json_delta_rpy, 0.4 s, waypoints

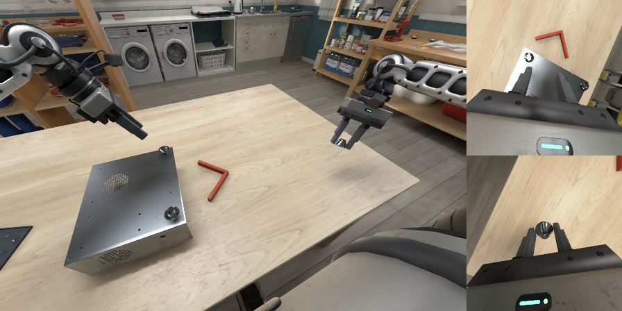R 329 -505 165, -10 36 -93, 73 66 18, 35. L 536 38 243, -3 -45 -89, -98 -17 12, 48. Base. Head -25 45. Camera 114 -34 501, 64 -30 -71, -42 -91 0

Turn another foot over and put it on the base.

{"right": {"position": {"x": 37.5, "y": 132.0, "z": 68.9}, "rotation": {"roll": 22.1, "pitch": 4.1, "yaw": 2.8}, "grip": 0.31}, "left": {"position": {"x": -32.9, "y": 29.3, "z": 43.8}, "rotation": {"roll": -7.4, "pitch": 8.3, "yaw": 8.8}, "grip": 0.53}, "base": {"forward": -0.1, "left": 0.0, "turn_left": 0.0}}
